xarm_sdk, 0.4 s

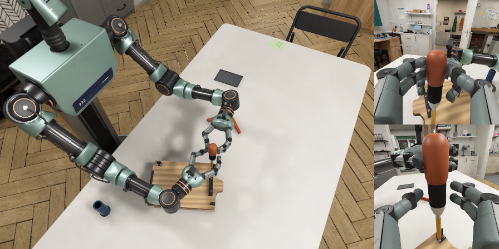R 655 25 217, 20 98 1, 98 -20 -1, 43, tips 0 -31 145, 12 30 146, -12 30 146. L 655 37 269, 15 -99 -1, -99 -15 1, 27, tips 0 21 145, 12 -23 146, -12 -23 146. Base. Camera 831 -374 1088, -32 46 -83, 86 51 -5
right.set_servo_cartesian([654.9, 24.7, 217.3, -38.4, -89.3, -62.8])
right.set_gripper_position(292)
right.move_thumb(0.0, -30.7, 145.1)
right.move_index(11.5, 29.8, 146.2)
right.move_middle(-11.5, 29.7, 146.4)
left.set_servo_cartesian([655.1, 36.9, 269.1, 148.2, -89.2, -49.3])
left.set_gripper_position(180)
left.move_thumb(0.0, 21.2, 144.7)
left.move_index(11.5, -22.6, 146.0)
left.move_middle(-11.5, -22.7, 146.1)
base.move(0.0, 0.0, 0.0)

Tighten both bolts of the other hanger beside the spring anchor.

right.set_servo_cartesian([654.5, 24.8, 217.7, -32.2, -89.3, -69.0])
right.set_gripper_position(293)
right.move_thumb(0.0, -30.8, 144.9)
right.move_index(11.5, 29.7, 146.1)
right.move_middle(-11.5, 29.6, 146.4)
left.set_servo_cartesian([654.9, 36.8, 269.7, 150.0, -89.2, -51.1])
left.set_gripper_position(81)
left.move_thumb(0.0, -10.3, 128.2)
left.move_index(11.5, 3.6, 135.7)
left.move_middle(-11.5, 3.8, 135.0)
